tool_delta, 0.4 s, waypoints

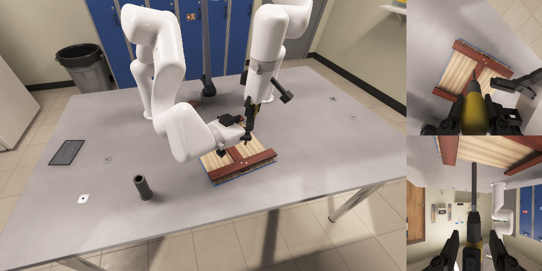R 128 433 486, 71 26 66, -68 1 73, 50. L 164 391 518, -1 100 0, -61 -1 -79, 34. Camera 658, -1 71 71, 100 2 0

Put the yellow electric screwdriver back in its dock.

R498499534500500500499 L500500499500500500466
